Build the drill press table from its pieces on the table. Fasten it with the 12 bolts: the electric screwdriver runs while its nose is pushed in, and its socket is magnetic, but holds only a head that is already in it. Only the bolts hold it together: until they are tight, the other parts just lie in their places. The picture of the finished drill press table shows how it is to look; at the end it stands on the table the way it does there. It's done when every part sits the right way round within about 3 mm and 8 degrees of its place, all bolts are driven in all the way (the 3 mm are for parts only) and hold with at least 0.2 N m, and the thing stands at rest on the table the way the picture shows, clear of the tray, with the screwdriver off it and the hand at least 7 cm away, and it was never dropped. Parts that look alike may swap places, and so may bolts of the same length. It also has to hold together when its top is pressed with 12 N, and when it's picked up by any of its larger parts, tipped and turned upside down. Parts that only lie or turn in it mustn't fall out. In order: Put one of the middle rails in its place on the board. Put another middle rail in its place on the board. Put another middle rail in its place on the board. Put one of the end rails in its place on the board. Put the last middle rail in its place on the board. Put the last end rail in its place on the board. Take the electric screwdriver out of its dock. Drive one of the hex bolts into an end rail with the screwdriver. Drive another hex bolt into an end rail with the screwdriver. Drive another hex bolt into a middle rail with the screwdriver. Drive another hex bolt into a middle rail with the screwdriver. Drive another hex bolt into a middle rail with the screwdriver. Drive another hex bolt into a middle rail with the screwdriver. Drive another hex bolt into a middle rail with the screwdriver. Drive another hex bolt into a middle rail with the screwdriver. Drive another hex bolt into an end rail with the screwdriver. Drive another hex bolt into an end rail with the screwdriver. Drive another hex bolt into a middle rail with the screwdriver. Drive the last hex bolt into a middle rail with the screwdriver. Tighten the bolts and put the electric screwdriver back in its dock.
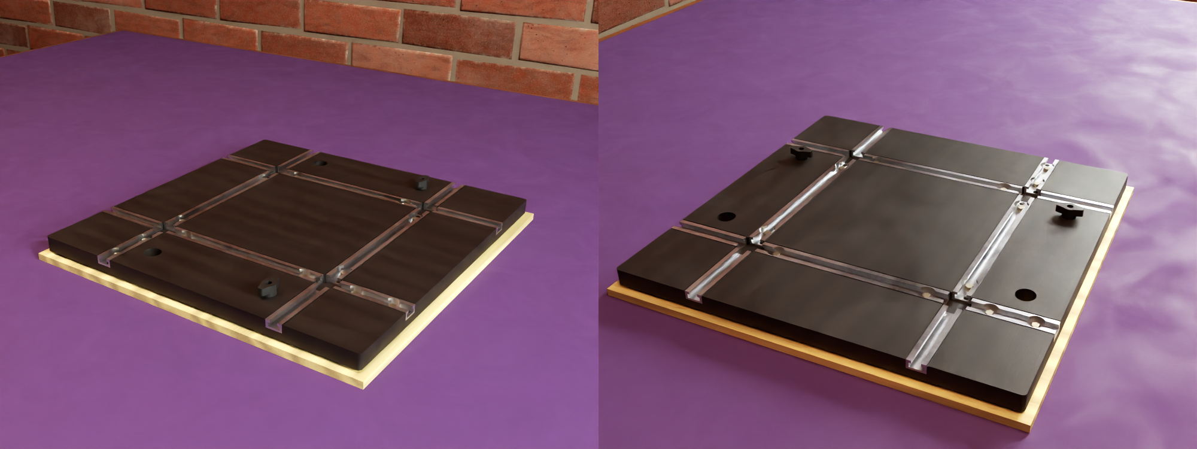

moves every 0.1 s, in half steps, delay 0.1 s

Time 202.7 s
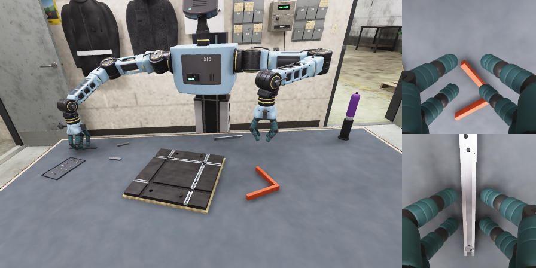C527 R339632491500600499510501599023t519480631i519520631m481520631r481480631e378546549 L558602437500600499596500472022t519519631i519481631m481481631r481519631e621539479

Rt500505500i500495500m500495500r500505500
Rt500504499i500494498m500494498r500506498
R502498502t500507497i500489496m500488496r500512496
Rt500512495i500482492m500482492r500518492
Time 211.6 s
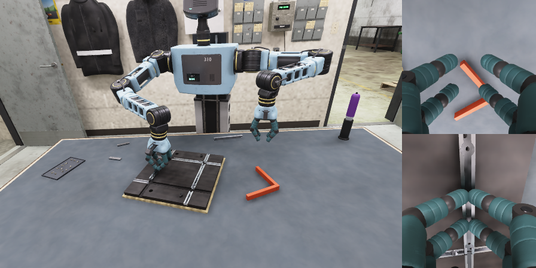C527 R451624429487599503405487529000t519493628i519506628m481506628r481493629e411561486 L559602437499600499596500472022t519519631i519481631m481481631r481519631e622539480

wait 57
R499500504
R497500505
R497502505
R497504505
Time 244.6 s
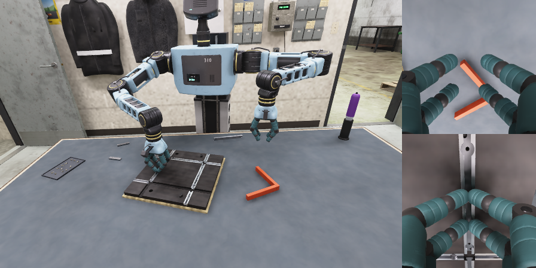C527 R451627430501600499404501529000t519493628i519506628m481506628r481493629e405563490 L559602437499600499596500472022t519519631i519481631m481481631r481519631e622540480

Re504494499
Le498528500
Re504494499
Le498534502
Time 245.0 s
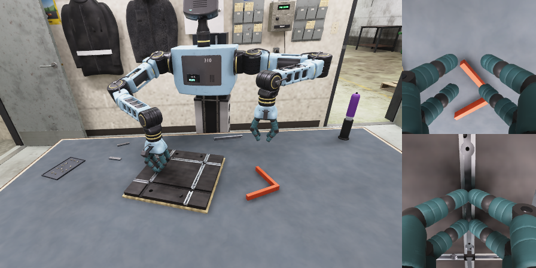C527 R451627430501600499404501529000t519493628i519506628m481506628r481493629e405563490 L559602437500600499596500472022t519519631i519481631m481481631r481519631e622543480

Re504494499 Le496536501
Le495548503
Le495542503
hold
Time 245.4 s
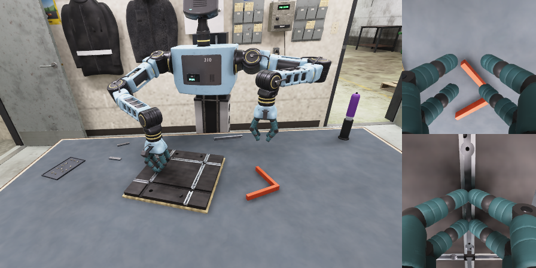C527 R451627430501600499404501529000t519493628i519506628m481506628r481493629e405563490 L558601437499600500596500471022t519519631i519481631m481481631r481519631e621547480

hold
hold
hold
hold
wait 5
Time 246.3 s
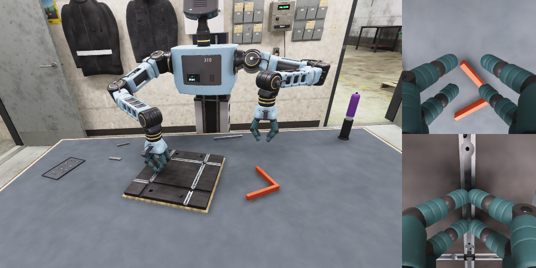C527 R451627430501600499404501529000t519493628i519506628m481506628r481493629e405563490 L559602437499600499596500472022t519519631i519481631m481481631r481519631e621551480

hold
Rt500504498i500491495m500491495r500510495 L501500496
Rt500496501i500503500m500502500r500498500 L502502488
R499500504t500489502i500512502m500512502r500489502 L503508476
R499494504t500488503i500513503m500514503r500487503 L506512462
R500484502t500487503i500512503m500514503r500486503 L507518448
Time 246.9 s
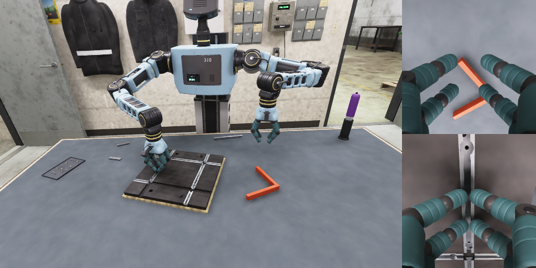C527 R450627430501600499404501529007t519488629i519512629m481511629r481489629e405563490 L559602434499600500596500472022t519519631i519481631m481481631r481519631e620552480

R496474501t500491502i500506501m500506501r500488502 L509520437
R489464506500494500500t500497501r500496501 L509522430500500500500
R477456514500486500500t500501500r500501500 L509524430
R461456522500472500500 L509522437
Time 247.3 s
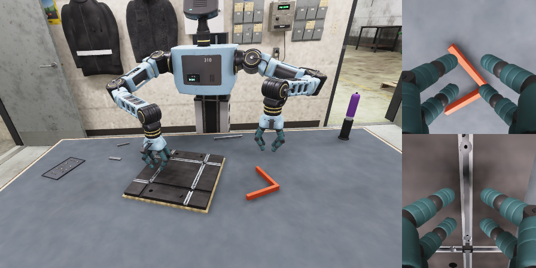C527 R450623430501600499404501528025t519478632i519520631m481520631r481478632e404562491 L561606423499600501596501472022t519519631i519481631m481481631r481519631e616560476

R443460529500460500500 L509520447
R427470538500446500500 L507514458498500498500
R413476545502436500500t500501500 L504510470
R401482551502430500500
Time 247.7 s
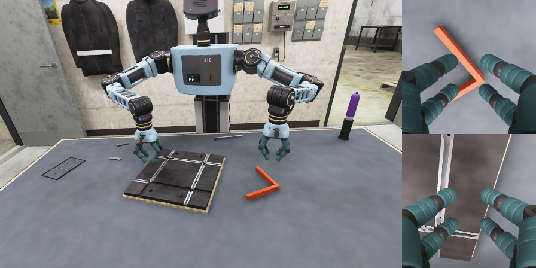C527 R440617435501600499400501504024t519480631i519520631m481520631r481480631e397558496 L562609414499600501596501472022t519519631i519481631m481481631r481519631e612564471

R395486554502428500500 L502502492
R392492555502426500500
R392496555502424500500
R395504554502424500500 L500498502
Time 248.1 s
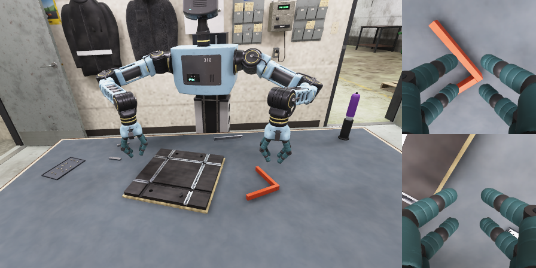C527 R423615443501600499407501463023t519481631i519520631m481520631r481480631e387555508 L562610413500600501596500472022t519519631i519481631m481481631r481519631e610565470

R395510554500426500500
R397516554500426500500
R397520552500426500500
R403524551502428502500
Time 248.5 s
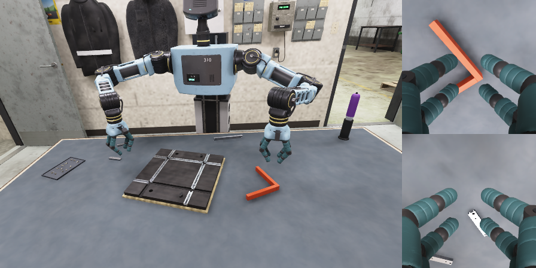C527 R406617451502600500431501428023t519481631i519520631m481520631r481480631e381552522 L562610413500600500596500472022t519519631i519481631m481481631r481519631e610565470

R410530549502432502500
R424534541500442502500
R438538534500454500500
R458540524500468500500
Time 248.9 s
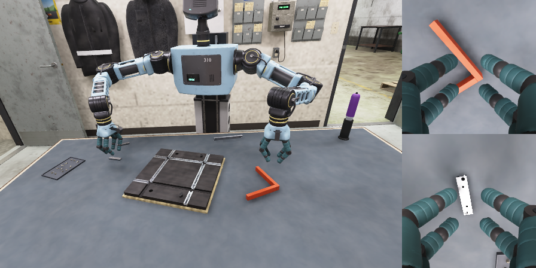C527 R391622458501600501462501408023t519481631i519520631m481520631r481480631e378550532 L562610413500600500596500472022t519519631i519481631m481481631r481519631e610565470

R474540515
R488534510500490502500
R497526505500496502500
hold
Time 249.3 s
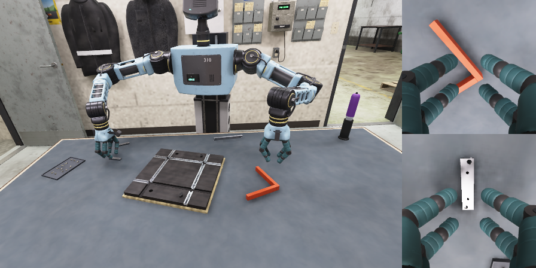C527 R387628460501600501473501404023t519481631i519520631m481520631r481480631e378551534 L562610413500600500596500472022t519519631i519481631m481481631r481519631e610565470

R502506502
hold
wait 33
R500502500
R502504500
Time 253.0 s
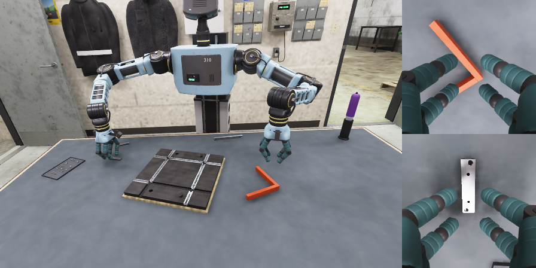C527 R387630461501600501473501404023t519481631i519520631m481520631r481480631e378552534 L562610413500600500596500472022t519519631i519481631m481481631r481519631e610565470

R502508502
R504508503
R502508502
R502506500e502496492
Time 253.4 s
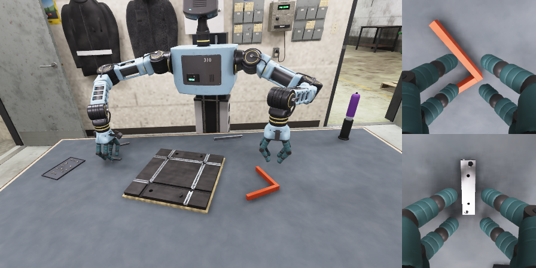C527 R387631461501600501473501404023t519481631i519520631m481520631r481480631e378552534 L562610413500600500596500472022t519519631i519481631m481481631r481519631e610565470

R500506500 Le496504501
R500506500
R500510502
R500498502
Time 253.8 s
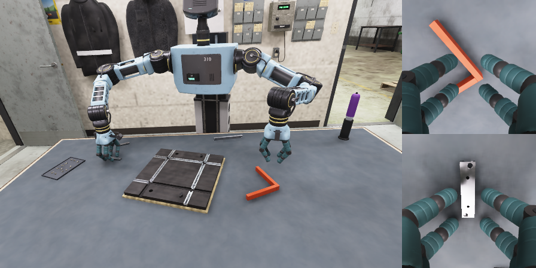C527 R387632460501600501473501404023t519481631i519520631m481520631r481480631e379551533 L562610413500600500596500472022t519519631i519481631m481481631r481519631e610565470

hold
hold
hold
hold
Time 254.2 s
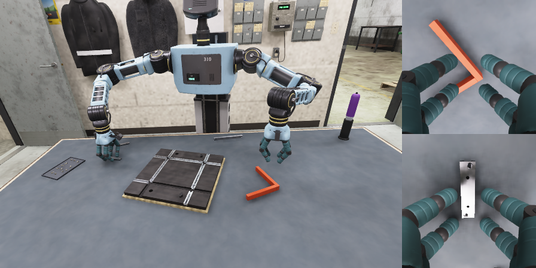C527 R387632460501600501473501404023t519481631i519520631m481520631r481480631e379552533 L562610412500600500596500472022t519519631i519481631m481481631r481519631e610566470

hold
Rt500504500i500497500m500497500r500504500
Rt500505500i500496500m500496500r500505500
Rm500496500r500505500
Ri500496500m500496500
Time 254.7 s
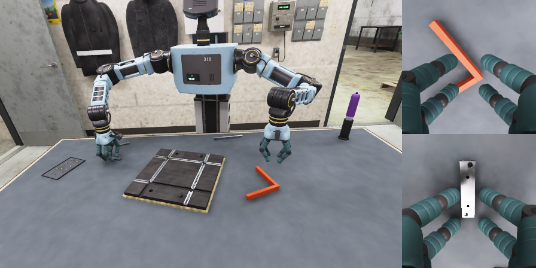C527 R387632460501600501473501404017t519484631i519517631m481517631r481484631e379551533 L562610413500600500596500472022t519519631i519481631m481481631r481519631e610566470

Rt500504499i500496499m500495499r500505498
Rt500509497i500489496m500489496r500512495
R500498502t500511495i500486494m500486494r500515493
R497500504t500507498i500490497m500492497r500509497
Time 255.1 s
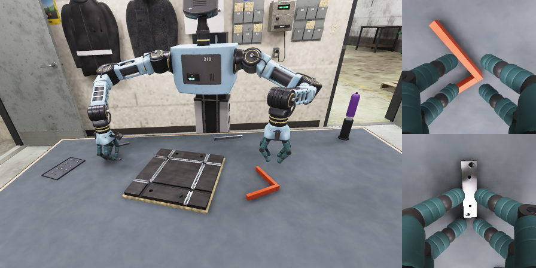C527 R387632461501600501473501404007t519489630i519512629m481510629r481492628e379551533 L562610413500600500596500472022t519519631i519481631m481481631r481519631e610566470

Rt500501500i500498500m500500501r500500501
R497502504t500501500i500498500m500499500r500502500
Ri500497499m500497499r500503499
Rt500502499i500496498m500495498r500505498
Rt500503499i500494498m500494497r500506497
Rt500504499i500493497m500493497r500507497
Rt500505498i500492496m500492496r500508496
Ri500491496m500491496r500509496
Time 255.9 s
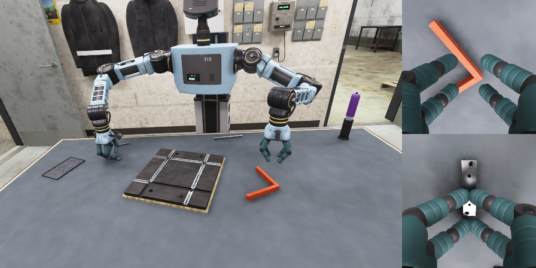C527 R387631461501600501473501404000t519494628i519508628m481507628r481496628e379551533 L562610413500600500596500472022t519519631i519481631m481481631r481519631e610566470

Rt500506497i500490495m500490495r500510495
Rt500507496i500488494m500488494r500511494
Ri500487494m500487494r500512494
Rt500508496i500486493m500486493r500513493
Rt500509496
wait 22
Lt500502500i500498500m500498500r500502500
R499498504 L493498503502500502500
R499490504 L485498505501500506500
R501480504 L469496510503500513500
R504468503500502500500 L456496513504500519500
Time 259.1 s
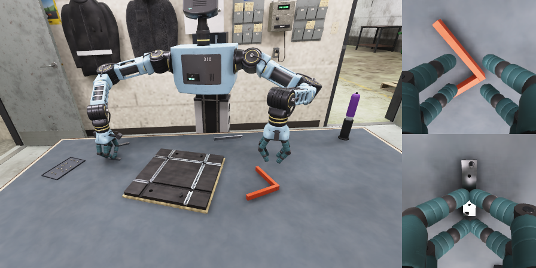C527 R387631461501600501473501404000t519494629i519507628m481507628r481496628e378551534 L561610413498600501596502472026t519521631i519479631m481479631r481521631e610566470

R510460502500506500500 L441496518507500526500
R516458501500512500500 L428498522508500532500
R527458499500520500500 L421498526511500537500
R537462500500528500500 L417498527510498539500
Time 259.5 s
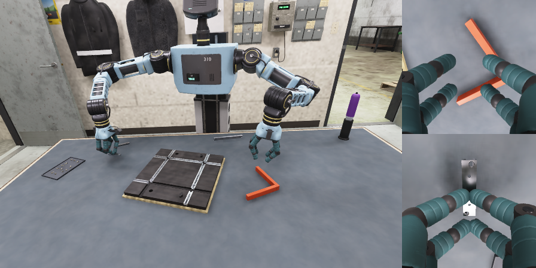C527 R388625461501600501469501405000t519494629i519507628m481507628r481496628e378550535 L550609416483598505594517472026t519521631i519479631m481479631r481521631e608568470

R547468500500534498500 L417498527512498539500
R555472501500540498500 L415498525510498539500
R562474499500542500500 L413498525510500539500
R564476499500544500500 L413496525510500539500
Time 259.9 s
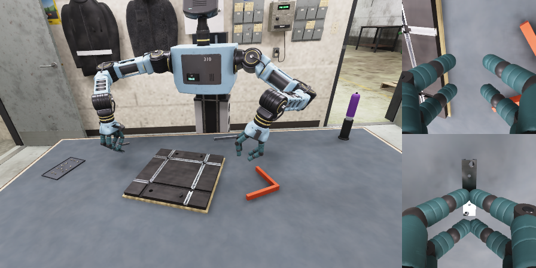C527 R396619461501600500451501413000t519494629i519507628m481507628r481496628e378549535 L535609420463592511589539475026t519521631i519479631m481479631r481521631e605573470

R566476499500544500500 L415498525512500539500
R564474499500546498500 L417500525512500539500
R566474499500546498500 L415500525510498539500
R566476499500544500500 L413500525510498539500
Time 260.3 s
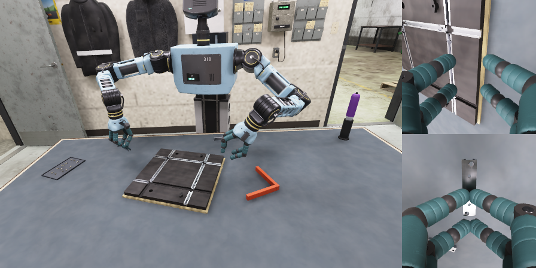C527 R407615460501600500430501429000t519494629i519507628m481507628r481496628e378549532 L521609424444581517578559478026t519521631i519479631m481479631r481521631e601579471

R566480499500544500500 L413498527510498541500
R564482499500544500500 L413498527510500541500
R564482499500546498500 L413500527510500539500
R564482499500546500500 L413502527510500539500
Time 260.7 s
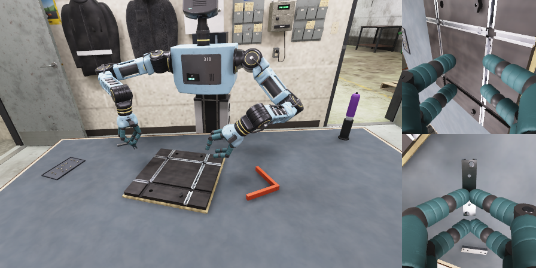C527 R417612460501600500414501449000t519494629i519507628m481507628r481496628e379550527 L505608428427565521563576483026t519521631i519479631m481479631r481521631e596586473

R566480499500546500500 L411502526510498539500
R566480499500544500500e513502460 L411502526510498539500
R565480501500544498500 L413502527510498539500
R565482501500544498500 L413502527512500539500
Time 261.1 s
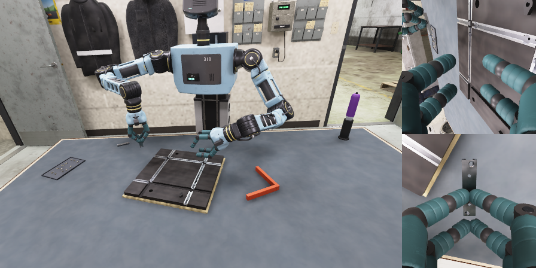C527 R428609460501600500404501473000t519494629i519507628m481507628r481496628e381552521 L490608433415547524545589488026t519521631i519479631m481479631r481521631e588593476

R565484501500546500500 L413504527510500539500
R564484499500544500500 L412502529510498539500
R562484499500544500500 L412500529511498537500
R560484498500542500500 L413498527511498537500
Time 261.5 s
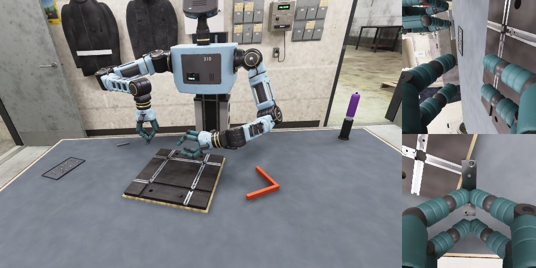C527 R438606460501600500400501498000t519494629i519507628m481507628r481496628e384553514 L475608437407525527524597494026t519521631i519479631m481479631r481521631e577599480

R555486499498540500500 L421498524509498535500
R549488500498534500500 L432500521508498528500
R537490500498526498500 L449500518506500522500
R527492499500518498500 L463500513505500515500
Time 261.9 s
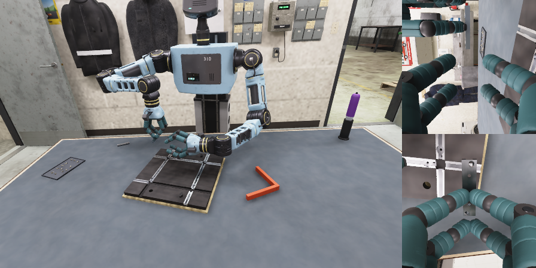C527 R447604460501600499402501520000t519494629i519507628m481507628r481496628e388554507 L462607440404505527506600500026t519521631i519479631m481479631r481521631e566603484

R516496501 L478500508
R510498502500506500500
hold
hold
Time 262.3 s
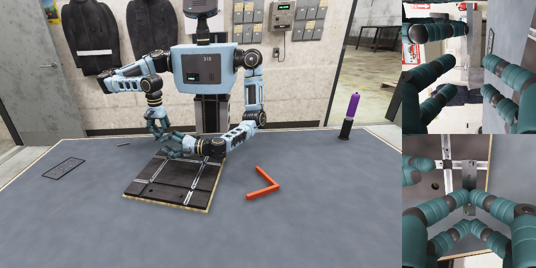C527 R450604460501600499404501527000t519494629i519507628m481507628r481496628e389554505 L458607441404500527501600502026t519521631i519479631m481479631r481521631e561604485

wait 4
L502498502500500502500
hold
hold
hold
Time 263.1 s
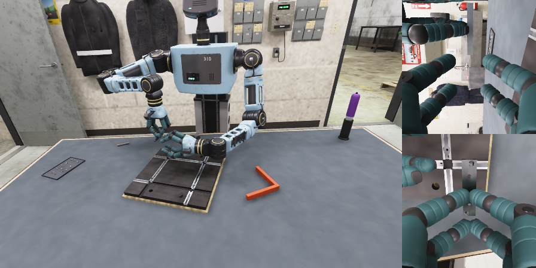C527 R450604460501600499404501527000t519494629i519507628m481507628r481496628e389554505 L458607442404499527500600502026t519521631i519479631m481479631r481521631e561604485

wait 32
L493500503
L485500505
L472500508
L461500512502500502500
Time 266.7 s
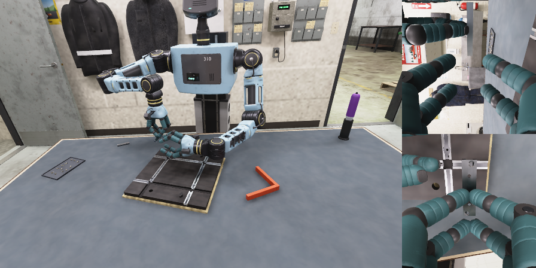C527 R450604460501600499404501527000t519494629i519507628m481507628r481496628e389554505 L457607442404499527500600502026t519521631i519479631m481479631r481521631e560604485

L454500513
L454500513502500502500
L465500509
L478500508
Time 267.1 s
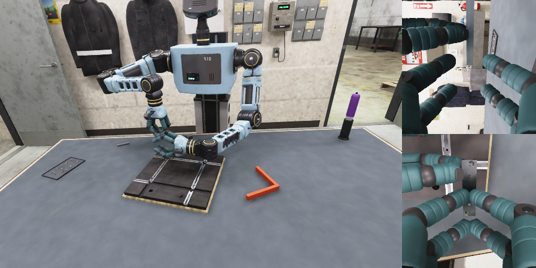C527 R450604460501600499404501527000t519494629i519507628m481507628r481496628e389554505 L449607444404498527498600503026t519521631i519479631m481479631r481521631e555603485

hold
L497500504
hold
Lt500497500i500503500m500503500r500497500
Lt500495500i500505500m500505500r500496500
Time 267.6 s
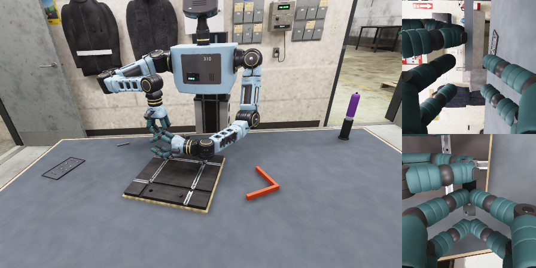C527 R450604460501600499404501527000t519494629i519507628m481507628r481496628e389554505 L447607444404498527498600503026t519521631i519479631m481479631r481521631e553603485

Lr500496500
Lt500498500i500502500m500502500r500498500
Lt500496499i500507498m500507498r500493498
Lt500490496i500516494m500516494r500484494
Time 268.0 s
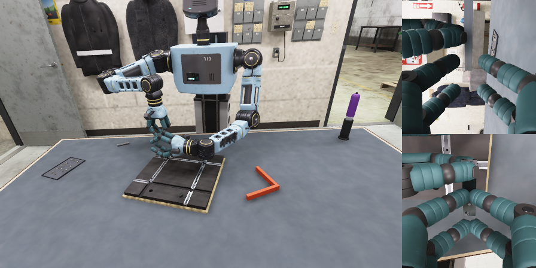C527 R450604460501600499404501527000t519494629i519507628m481507628r481496628e389554505 L447607444404498527498600503017t519517631i519483631m481483631r481517631e553603485

Lt500485494i500522490m500522490r500478490
Lt500490496i500515493m500515493r500485493
Lt500506503i500494503m500495504r500505504
Lt500500501i500503500m500500501r500500501
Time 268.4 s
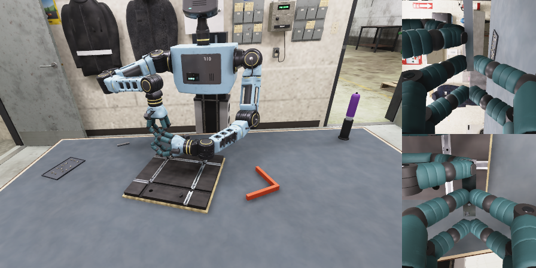C527 R450604460501600499404501527000t519493629i519507628m481507628r481496628e389554505 L447607444404498527498600503002t519510629i519492628m481494627r481506627e553603485

L501498504t500491497i500514494m500512495r500488495
Lt500481490i500527484m500525485r500476485
L503498505t500483491r500477486
Lt500483491m500523486r500477486
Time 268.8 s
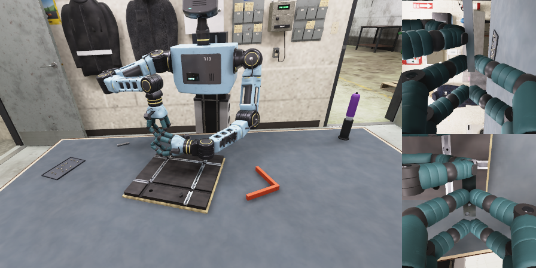C527 R450604460501600499404502527000t519493629i519507628m481507628r481496628e389555505 L447607445404498527498600503000t519510629i519494628m481495628r481506628e553603485

Li500524486
hold
hold
hold
hold
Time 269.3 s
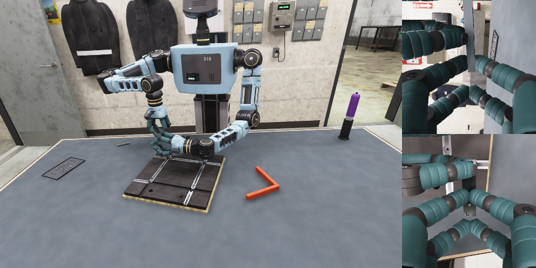C527 R450604460501600499404502527000t519493629i519507628m481507628r481496628e389555505 L447607445404498527498600503000t519510629i519494628m481495628r481505628e553603485

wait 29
Rt500507497i500488494m500488494r500511494
Rt500499499i500497498m500498498r500501498
Rt500489502i500509502m500510502r500488502
Rt500485502i500515503m500515503r500483503
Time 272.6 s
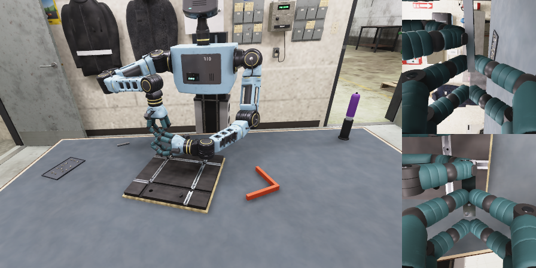C527 R450604460501600499404502527000t519493628i519507628m481507628r481494628e389555505 L447607445404498527498600503000t519510629i519494629m481495628r481505628e553603485

L502498502i500524485
hold
hold
hold
